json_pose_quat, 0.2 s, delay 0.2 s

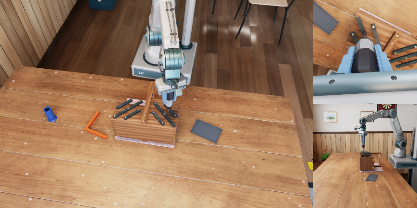R 525 157 1103, 0 0 -100, 54 -84 0, 34. Base. Camera 1179 246 1937, -59 -13 -80, -22 98 0
{"arm": {"position": [0.525, 0.157, 1.103], "rotation": [0.002, 0.960, 0.282, 0.000], "gripper": 0.034}, "base": [0.000, 0.000, 0.000]}

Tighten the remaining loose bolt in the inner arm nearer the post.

{"arm": {"position": [0.546, 0.138, 1.097], "rotation": [0.003, 0.960, 0.282, 0.001], "gripper": 0.024}}
